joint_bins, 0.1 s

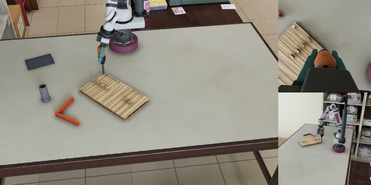R joints 13 15 129 -38 44 96, 275 -135 129, -5 -28 -96, -99 17 1, 37. Camera 1654 -99 1130, -73 8 -67, 12 99 -1

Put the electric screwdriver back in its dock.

126 127 126 126 134 127 87
